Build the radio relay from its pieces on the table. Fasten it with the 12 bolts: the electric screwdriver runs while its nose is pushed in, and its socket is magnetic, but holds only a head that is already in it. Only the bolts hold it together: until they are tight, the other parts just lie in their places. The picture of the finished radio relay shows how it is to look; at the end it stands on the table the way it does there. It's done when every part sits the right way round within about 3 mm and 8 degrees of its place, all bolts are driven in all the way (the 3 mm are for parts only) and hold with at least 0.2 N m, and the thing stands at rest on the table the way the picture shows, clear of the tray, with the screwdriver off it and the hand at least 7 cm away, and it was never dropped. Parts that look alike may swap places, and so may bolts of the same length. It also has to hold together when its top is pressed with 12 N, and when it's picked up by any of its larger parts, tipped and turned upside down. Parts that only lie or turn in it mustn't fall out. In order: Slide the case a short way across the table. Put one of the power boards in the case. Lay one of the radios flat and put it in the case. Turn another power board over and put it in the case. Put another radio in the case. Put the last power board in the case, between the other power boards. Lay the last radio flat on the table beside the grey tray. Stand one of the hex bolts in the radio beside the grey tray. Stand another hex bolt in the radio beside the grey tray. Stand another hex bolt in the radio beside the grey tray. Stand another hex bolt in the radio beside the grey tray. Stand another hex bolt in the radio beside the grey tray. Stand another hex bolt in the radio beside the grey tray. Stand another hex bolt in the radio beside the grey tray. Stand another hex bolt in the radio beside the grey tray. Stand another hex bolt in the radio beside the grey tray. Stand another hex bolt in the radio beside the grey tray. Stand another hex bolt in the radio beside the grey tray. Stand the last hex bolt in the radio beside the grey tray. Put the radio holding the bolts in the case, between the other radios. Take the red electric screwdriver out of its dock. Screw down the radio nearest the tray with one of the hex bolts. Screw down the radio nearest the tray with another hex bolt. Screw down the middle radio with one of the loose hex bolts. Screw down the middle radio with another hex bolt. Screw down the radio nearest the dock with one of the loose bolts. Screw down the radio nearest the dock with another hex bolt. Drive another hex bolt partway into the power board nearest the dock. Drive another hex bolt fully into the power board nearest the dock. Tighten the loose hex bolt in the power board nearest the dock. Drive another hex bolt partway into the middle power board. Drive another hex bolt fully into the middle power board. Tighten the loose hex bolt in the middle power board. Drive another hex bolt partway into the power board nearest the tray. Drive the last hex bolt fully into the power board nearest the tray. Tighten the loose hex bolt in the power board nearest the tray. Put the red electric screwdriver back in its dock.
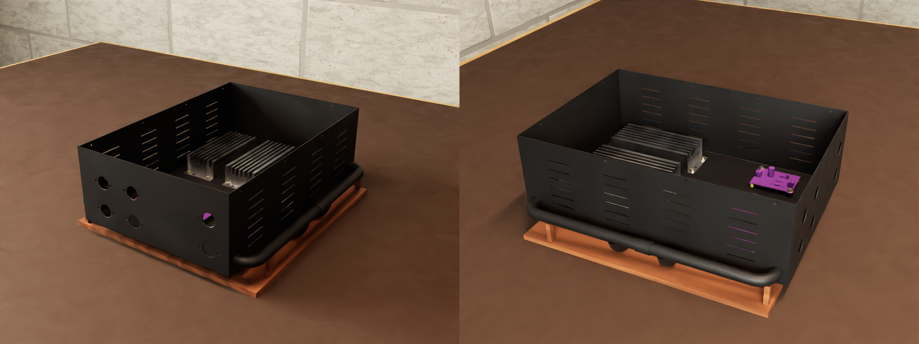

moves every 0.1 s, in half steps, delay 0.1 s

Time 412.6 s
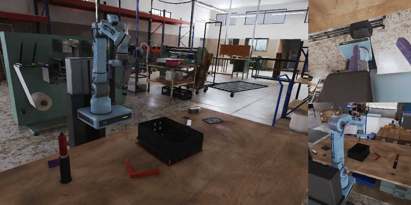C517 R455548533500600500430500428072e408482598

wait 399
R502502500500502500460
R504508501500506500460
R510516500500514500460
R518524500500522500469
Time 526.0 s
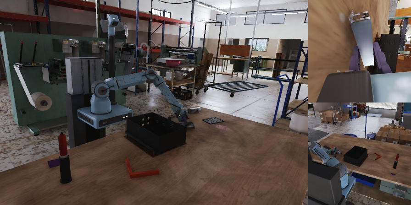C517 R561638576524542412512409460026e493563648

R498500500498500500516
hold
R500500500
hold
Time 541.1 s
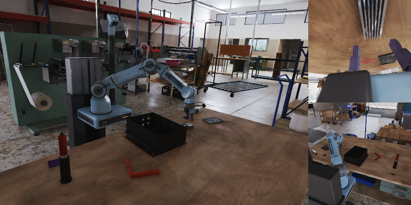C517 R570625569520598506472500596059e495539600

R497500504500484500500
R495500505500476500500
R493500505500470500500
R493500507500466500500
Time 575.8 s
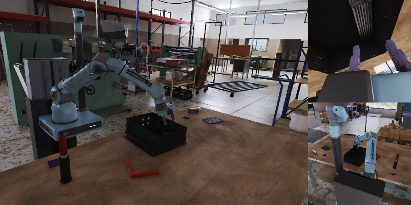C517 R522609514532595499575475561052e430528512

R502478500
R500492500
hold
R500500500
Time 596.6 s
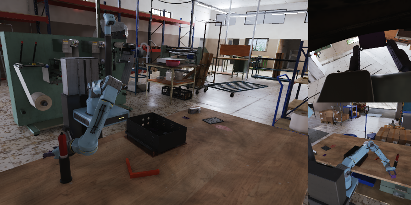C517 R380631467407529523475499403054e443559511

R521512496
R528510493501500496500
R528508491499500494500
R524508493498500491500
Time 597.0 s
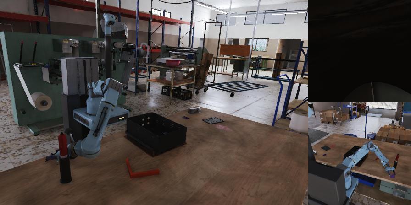C517 R384634466407530523475500403054e444561510

R522510492498500489500
R517510495496500487500
R513510496496500487500
R509508498496500489500
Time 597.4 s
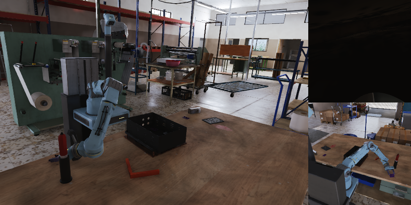C517 R389636465410537523475500403054e444560511

R506508499498500491500
R506504501
R504502501500500498507
hold
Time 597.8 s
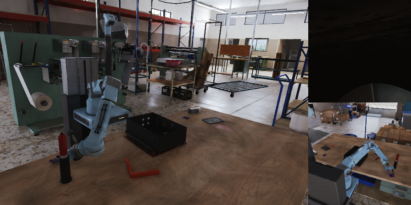C517 R390638465413543522475500403054e443558510

hold
hold
hold
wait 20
R500494500
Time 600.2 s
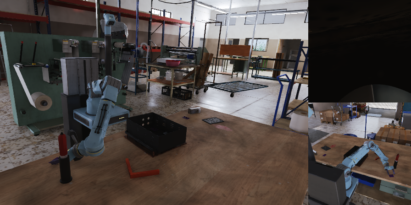C517 R391638465413543522475500403061e443558511

R500486502
R499476504499500496500
R500468502496500489500
R498474502494500480500
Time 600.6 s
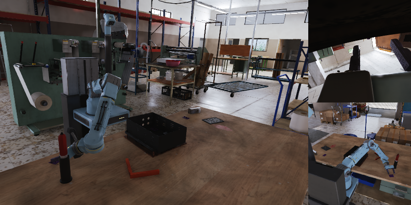C517 R390634465414546522476500403061e443555511

R496488501493500472500
R496498501492500468500
R496502501491500465500
R498502502491500465505
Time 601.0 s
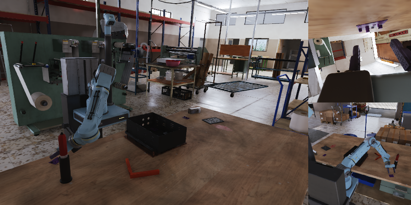C517 R390632465425564518476500403061e435542513

R496500501493500466500
R496500501493500466500
R498500500492502468500
R498500500490502467497
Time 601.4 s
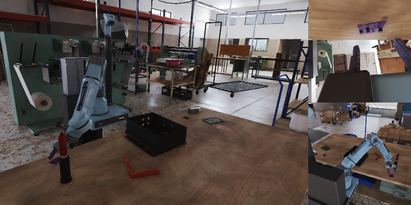C517 R389632466444582514476500403066e423532514

R498500502491500465500
R498498502491500465500
R500498502491500465500
R500498502493500466500
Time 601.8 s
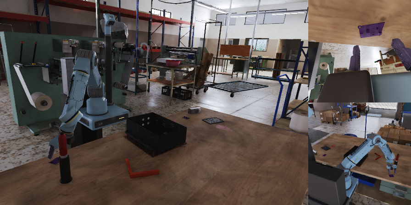C517 R389632466466594508475500403063e410524516

R498498500493500466500
R498498500492500468500
R500498500491500472500
R500498502494500478500
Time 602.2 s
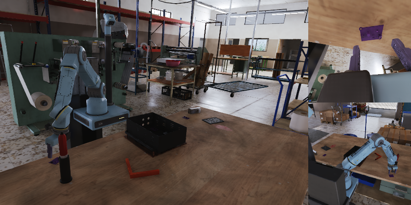C517 R389631466490599502476500403063e394520519

R500500502497500485500
R500498500
R500498500499502496500
hold
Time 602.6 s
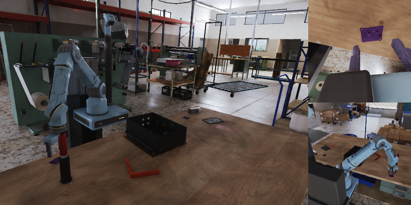C517 R389631466499600500476500403063e386519520

R498502500500500500500
hold
hold
hold
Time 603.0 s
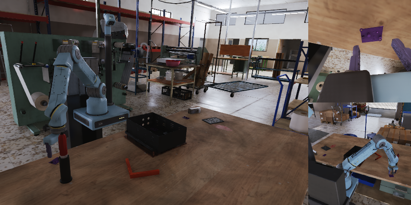C517 R389631466500600500475500403063e386519520

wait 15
R500500500500500500494
R500500500500500498500
R500504500499502496500
R498508498498506491500
R498512498498510487500
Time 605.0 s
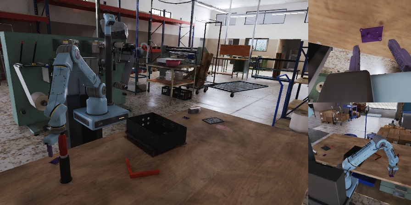C517 R389632466501600499475500403057e385519520

R498520498497510485500
R498530498496508489500
R498530498497504493500
R500524498
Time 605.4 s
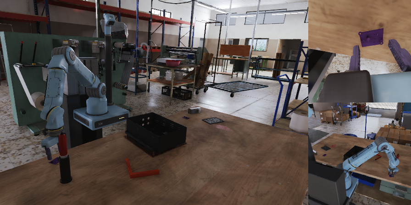C517 R388636466510599497468500405057e379522519

R500516498
R500512498
R500508500
R500502500500500500492
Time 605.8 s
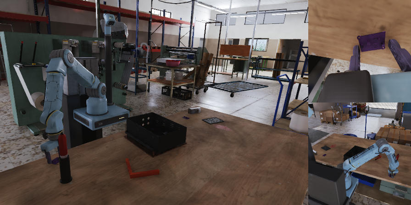C517 R388640465511599496468500405057e377525517

R500500500
hold
hold
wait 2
R500500500500500500497
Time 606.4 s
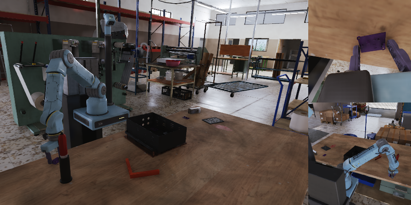C517 R388640465511599496468500405050e377525517

hold
hold
R500500500500500500496
R500500500500500500509
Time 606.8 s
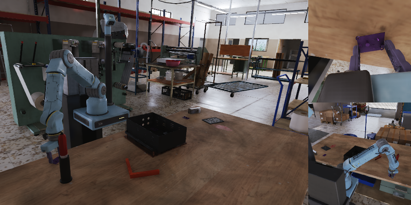C517 R388640465511599496468500405049e377525517

R500500500500500500490
R500500500500500500509
hold
hold
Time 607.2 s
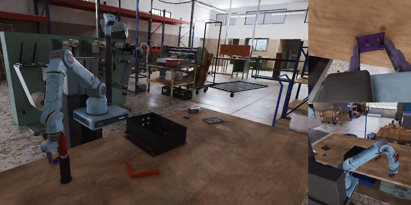C517 R388640465511599496468500405049e377525517

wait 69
R500500500500500500515
R500500500500500500506
hold
hold
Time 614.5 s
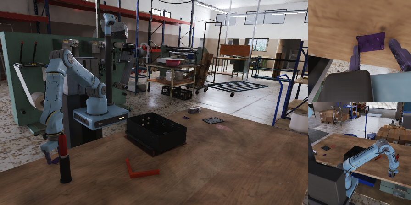C517 R388640465511599496468500405063e377525517

hold
hold
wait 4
R500502500
hold
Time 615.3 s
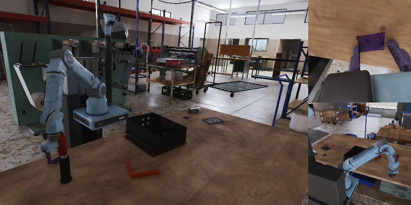C517 R388640465511599496468500405055e377525517

R500500500500500500493
hold
hold
R500500500500500500497
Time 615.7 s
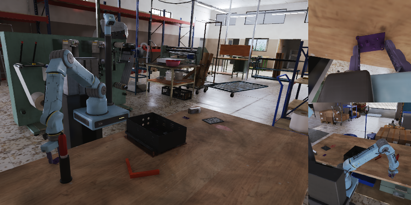C517 R388641465511599496468500405050e377525517

hold
hold
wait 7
Re485504501
hold
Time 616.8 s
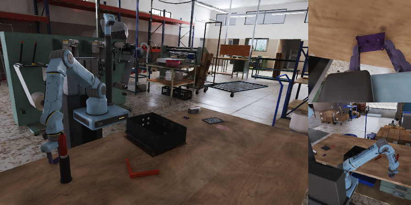C517 R388641465511599496468500405049e377525517

hold
hold
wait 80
R500492500
R502482500500502500500
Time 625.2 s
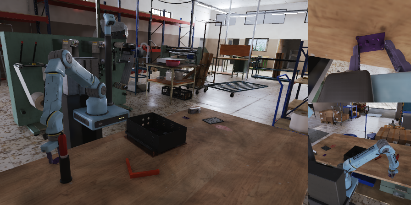C517 R388641465511599496468500405049e375526517

R513470509500508500500
R527462518500516500500
R542462527500526500500
R553472533502532500500
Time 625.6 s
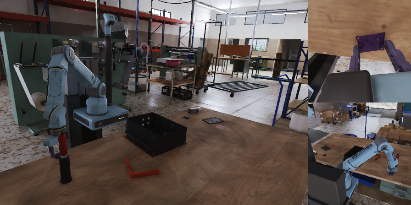C517 R392634468511599495460500408049e378521520

R558480536502536500500
R560480538500536500500
R560480538500536500500
R560482536500536500500
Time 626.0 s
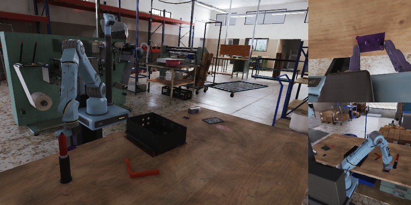C517 R405629476509599493437500423049e390512526

R558482536500534500500
R560480538502536500500
R558480536502536500500
R559480532500536500500
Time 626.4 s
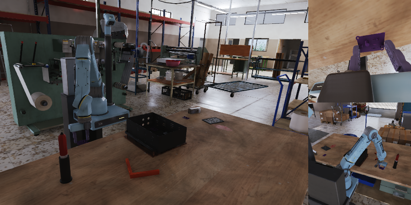C517 R418624484507599491418500443049e404506532

R556480534500534500500
R558482536502534500500
R558482536502536500500
R558482538500536500500
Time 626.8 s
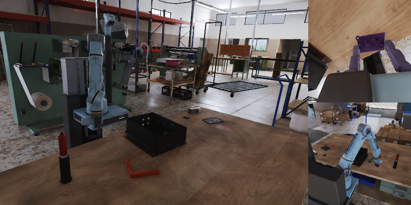C517 R430620492504599490406501467049e417502540

R558482538500536500500
R560482536500536502500
R558482534502534502500
R560480536502534500500
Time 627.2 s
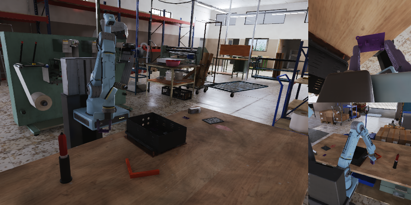C517 R443616500500599489400500494049e430499550

R558480536500536498500
R560482536500536500500
R560482536500534500500
R560482536500534500500
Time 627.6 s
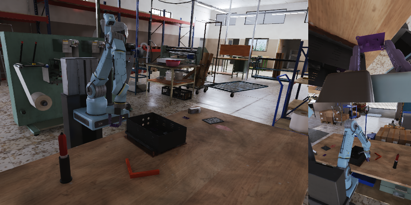C517 R456612508498599489402500521049e440498561

R560482536500536500500
R558484536502536500500
R556482536502536500500
R556478536500536500500
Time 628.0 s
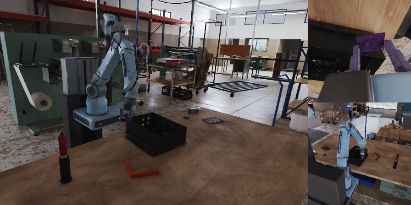C517 R469608516495599491412500547049e448499572

R557480540500536500500
R557484540500536500500
R551514533500530500500
R542552525500524498500
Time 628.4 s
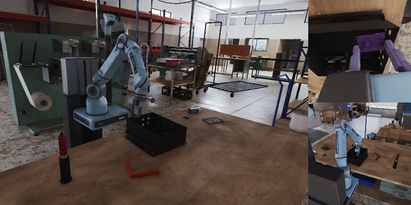C517 R482604524492599492428500569049e454500581

R526578513500514498500
R509588506500506500500
R496580499
R494566499
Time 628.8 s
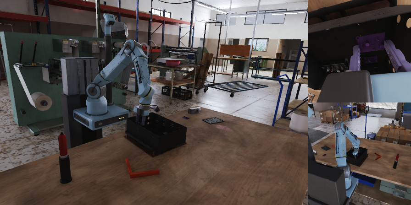C517 R486621527491599493435500576049e465509580

R495548497
R496532497
R496518499
hold
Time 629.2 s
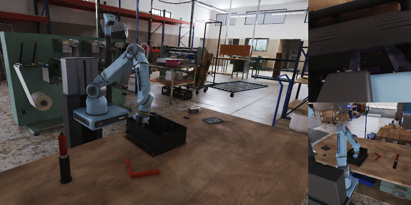C517 R485631526492599493435500576049e469515575

R500500500
hold
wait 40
R498504498
R497508495
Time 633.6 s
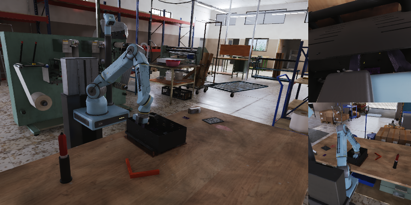C517 R485631526492599493435500576049e470515575

R495512495
R495512495502500500500
R496510497
R500508498
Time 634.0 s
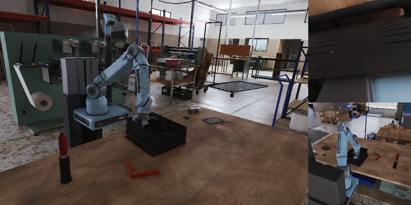C517 R484633525492599494435499576049e470516573

hold
R500502500
hold
hold
hold
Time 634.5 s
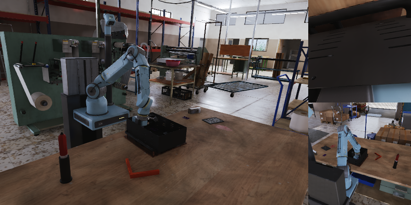C517 R484634525492599494435499576049e471517572

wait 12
R500500500500500500506
hold
hold
hold
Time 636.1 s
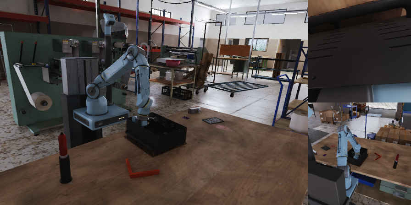C517 R484634525492599494435499576055e471517572

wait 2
R500498500
R500492498
R502484498
R502470498
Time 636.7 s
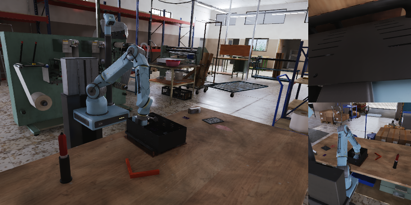C517 R484634525492599494434499576055e470517572

R500458500
R500462500
R500476500
hold
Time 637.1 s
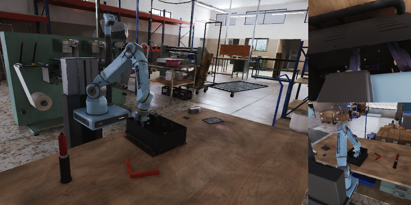C517 R484626525492599494435499576055e467512575

R500498500
R500500500
hold
Re507504507
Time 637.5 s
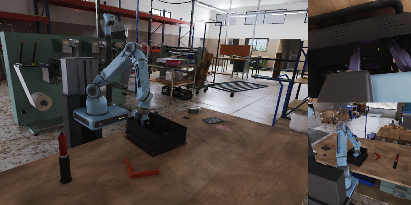C517 R484625525492599494435499576055e467512576

hold
hold
hold
hold
hold
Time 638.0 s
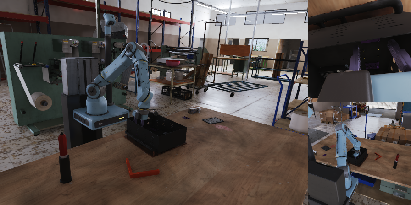C517 R484625525492599494435499576055e468512577

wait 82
R500498500
R500488500
R500474500
R500454500
R502440500
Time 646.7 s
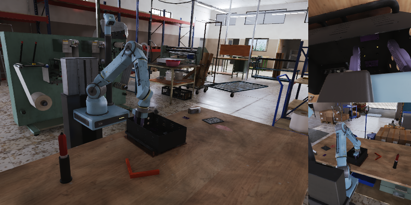C517 R484621525492599494435499576055e466511578

R502432500
R502438500
R500454500
R500474500
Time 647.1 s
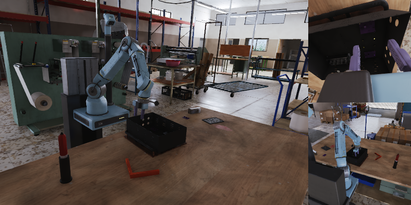C517 R484607525492599494435499576055e460504583

R500488498
hold
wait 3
B500499500
B500492500
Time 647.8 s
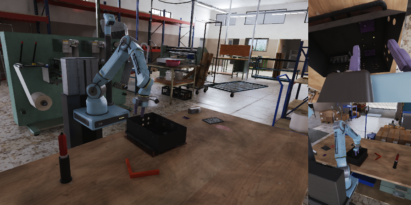C517 R484605525492599494435499576055e458503584

B500481500
B500468500
B500456500
R498500500 B501448500
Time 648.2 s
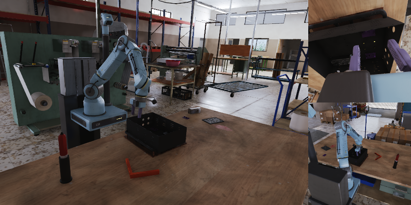C517 R479605519491599494435499576055e453503578

B501442500
B500439500
B500440500
B500444500
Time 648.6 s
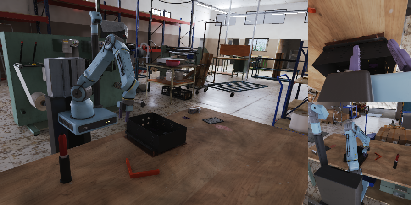C517 R462605502492599494435499576055e436503561

B500450500
B500458500
B500469499
B501482499
